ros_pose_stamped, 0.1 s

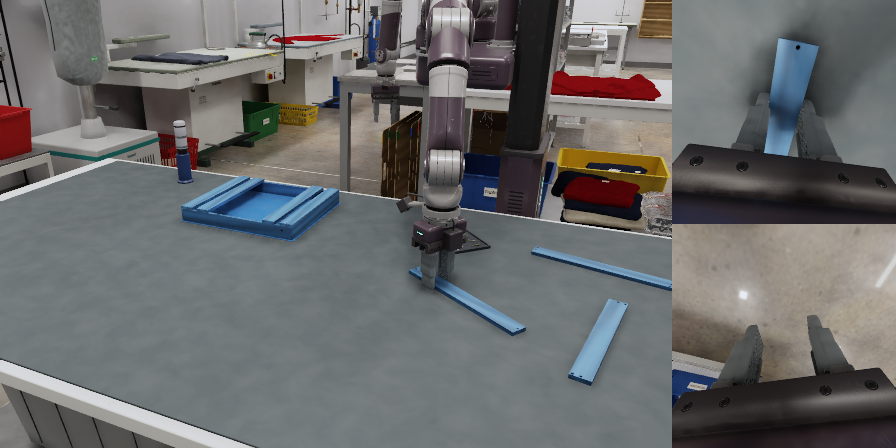R 381 -329 101, 0 0 -100, 87 50 0, 50. L -69 647 13, 0 0 -100, -56 -83 1, 32. Base. Camera -286 1623 532, 37 -85 -38, -92 -40 0
right_pose: {position: {x: 0.3809, y: -0.3289, z: 0.1007}, orientation: {x: -0.501, y: -0.865, z: -0.001, w: 0.000}}
right_gripper: {position: 0.0497}
left_pose: {position: {x: -0.0690, y: 0.6468, z: 0.0125}, orientation: {x: 0.957, y: -0.291, z: -0.001, w: 0.002}}
left_gripper: {position: 0.0317}
base: {forward: 0.0000, left: 0.0000, turn_left: 0.000}

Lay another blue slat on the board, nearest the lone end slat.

right_pose: {position: {x: 0.3809, y: -0.3289, z: 0.1008}, orientation: {x: -0.501, y: -0.865, z: -0.001, w: 0.000}}
left_pose: {position: {x: -0.0693, y: 0.6463, z: 0.0144}, orientation: {x: 0.957, y: -0.291, z: -0.002, w: 0.002}}
left_gripper: {position: 0.0216}
base: {forward: -0.0002, left: 0.0000, turn_left: 0.000}
